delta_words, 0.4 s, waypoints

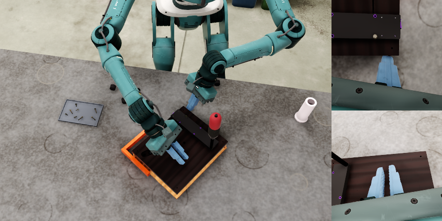R 57 986 452, 61 66 -44, -58 0 -81, 11. L 94 1019 670, -32 92 -23, -56 1 83, 0. Base. Camera 1830, 0 84 54, 100 0 0

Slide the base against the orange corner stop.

R left 1 tipaway 0 L left 1 away 1 B500500499
